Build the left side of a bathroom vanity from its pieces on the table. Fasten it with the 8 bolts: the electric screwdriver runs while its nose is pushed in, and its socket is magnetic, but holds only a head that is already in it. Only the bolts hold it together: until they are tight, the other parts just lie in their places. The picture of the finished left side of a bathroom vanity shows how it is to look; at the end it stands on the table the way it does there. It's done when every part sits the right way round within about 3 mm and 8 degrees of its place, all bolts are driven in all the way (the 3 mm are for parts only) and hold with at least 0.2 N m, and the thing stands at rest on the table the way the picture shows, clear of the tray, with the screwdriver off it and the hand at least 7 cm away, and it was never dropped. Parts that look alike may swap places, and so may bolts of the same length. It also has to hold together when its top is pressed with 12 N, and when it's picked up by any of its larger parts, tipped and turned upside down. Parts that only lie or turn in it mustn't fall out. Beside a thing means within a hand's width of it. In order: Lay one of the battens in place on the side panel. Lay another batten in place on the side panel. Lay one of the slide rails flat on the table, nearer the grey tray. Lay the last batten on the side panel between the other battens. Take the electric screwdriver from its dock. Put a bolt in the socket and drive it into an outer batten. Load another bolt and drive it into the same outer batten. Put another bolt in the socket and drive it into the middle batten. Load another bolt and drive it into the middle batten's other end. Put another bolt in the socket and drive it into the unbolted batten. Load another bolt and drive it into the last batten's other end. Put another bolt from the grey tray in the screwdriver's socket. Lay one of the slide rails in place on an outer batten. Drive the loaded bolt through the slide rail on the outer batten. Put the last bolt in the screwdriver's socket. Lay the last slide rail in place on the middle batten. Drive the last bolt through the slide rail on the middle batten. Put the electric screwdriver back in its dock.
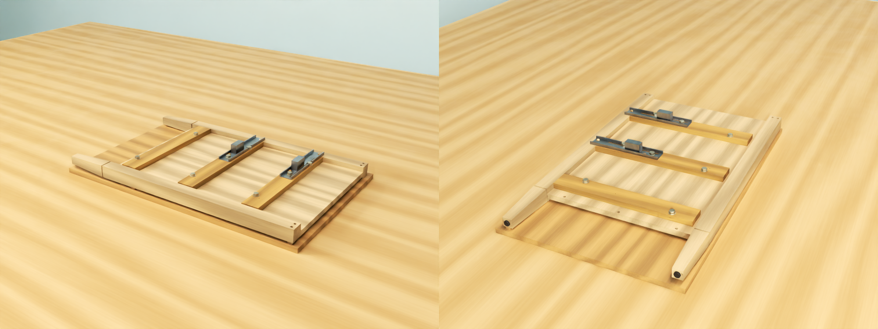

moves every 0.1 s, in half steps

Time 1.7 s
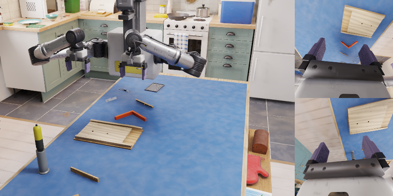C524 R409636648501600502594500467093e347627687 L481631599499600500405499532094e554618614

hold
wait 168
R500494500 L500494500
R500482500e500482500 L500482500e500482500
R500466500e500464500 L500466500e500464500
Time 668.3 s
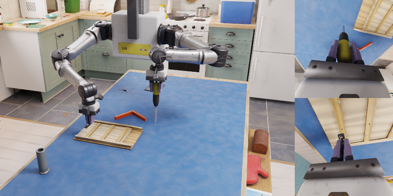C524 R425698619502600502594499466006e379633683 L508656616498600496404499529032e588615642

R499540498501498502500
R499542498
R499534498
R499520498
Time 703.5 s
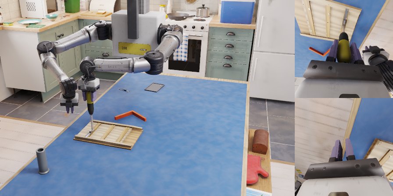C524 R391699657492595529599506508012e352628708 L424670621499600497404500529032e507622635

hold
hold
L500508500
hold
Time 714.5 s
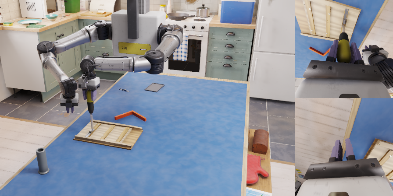C524 R391699657492595529599506508012e352628708 L424669622498600496404499529032e508621635

L500504500
L500502500
L500502500
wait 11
L499500503
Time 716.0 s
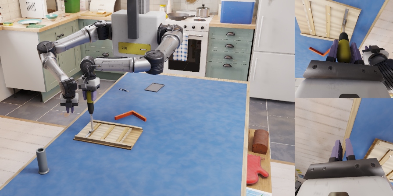C524 R391699657492595529599506508012e352628708 L424669622498600496404499529032e507621635

hold
L499500503
L499500498
L500500496
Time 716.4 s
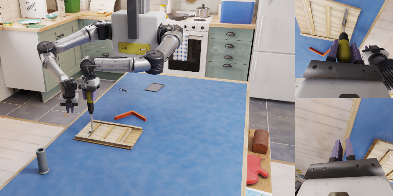C524 R391699657492595529599506508012e352628708 L424669622498600496404500529032e507621635

L499500494
L499500494
L502500499
L502500506
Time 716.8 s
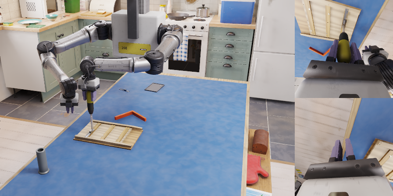C524 R391699657492595529599506508012e352628708 L424669621498600497404499529032e507621635

L502500506
L500500504
hold
L499500498
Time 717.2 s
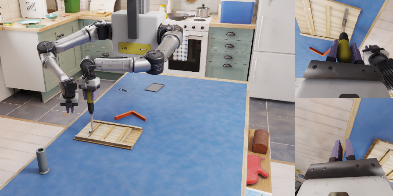C524 R391699657492595529599506508012e352628708 L424669622498600495404499529032e508621635

L500502496
L501506497
L501506497
L502510499
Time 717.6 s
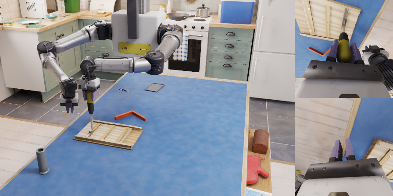C524 R391699657492595529599506508012e352628708 L424670622498600497404499529032e508622635

hold
L503508501
L501508502
L498508501
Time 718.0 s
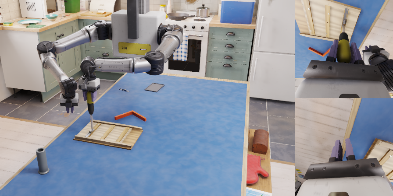C524 R390699657492595529599506508012e352628708 L424670622498600496404499529032e508622635

hold
L499508498
L501508497
L503508497
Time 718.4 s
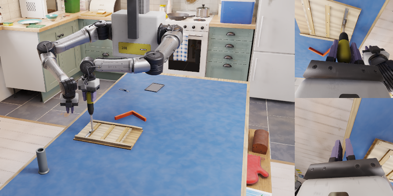C524 R391699657492595529599506508012e352628708 L424671622498600497404499529032e507622635

L502508499
hold
hold
hold
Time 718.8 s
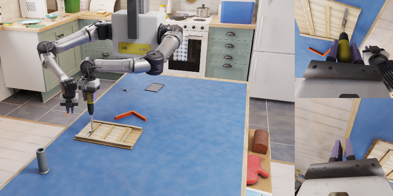C524 R391699657492595529599506508012e352628708 L424671622498600497404499529032e507622635

hold
hold
hold
hold
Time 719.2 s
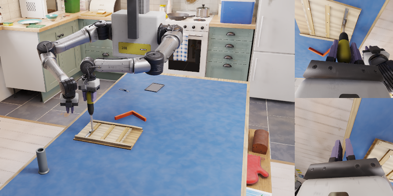C524 R391699657492595529599506508012e352628708 L424671622498600497404499529032e507622635

L500508500
hold
hold
L502508499
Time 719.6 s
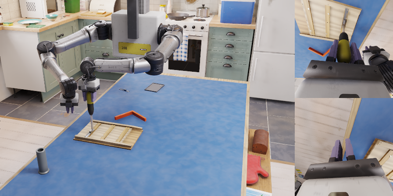C524 R391699657492595529599506508012e352628708 L424671622498600497404499529032e507622635

hold
hold
L500508500
hold
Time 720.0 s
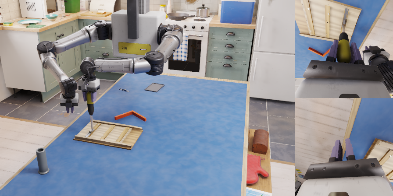C524 R391699657492595529599506508012e352628708 L424671622498600497404499529032e507622635

hold
hold
hold
L502508499
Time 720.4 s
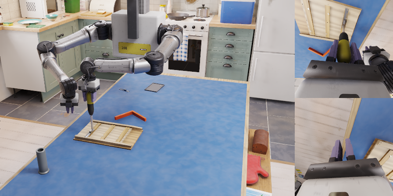C524 R391699657492595529599506508012e352628708 L424671622498600496404499529032e507622635

hold
hold
L500508500
hold
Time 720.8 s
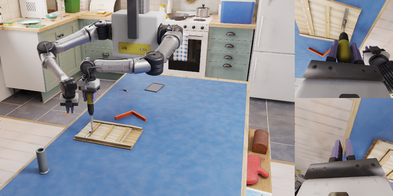C524 R391699657492595529599506508012e352628708 L424671622498600497404499529032e507622635

hold
L500508500
hold
hold
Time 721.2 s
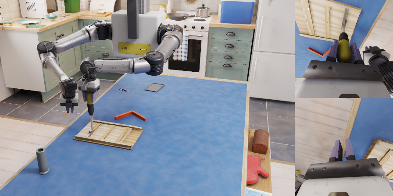C524 R391699657492595529599506508012e352628708 L424671622498600496404499529032e507623635

L502508499
hold
hold
L500508500
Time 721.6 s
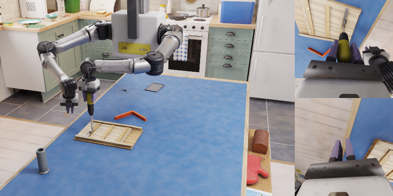C524 R391699657492595529599506508012e352628708 L424672622498600496404499528032e507623635

hold
hold
hold
hold
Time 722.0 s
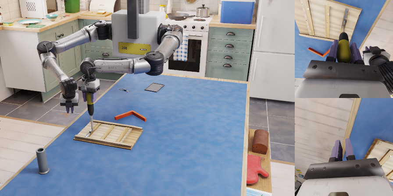C524 R391699657492595529599506508012e352628708 L424672622498600496404499529032e507623635

hold
hold
hold
hold
